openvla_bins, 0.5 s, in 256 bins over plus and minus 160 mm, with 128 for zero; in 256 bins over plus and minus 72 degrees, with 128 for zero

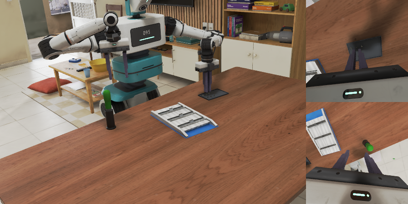R -158 -121 1535, 9 92 39, -99 12 -6, 62. L 306 -70 1875, 7 92 38, 88 -24 40, 11. Base. Camera 722, -7 -92 -39

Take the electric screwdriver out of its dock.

85 153 122 127 122 126 123 128 128 128 128 128 128 22 128 128 128
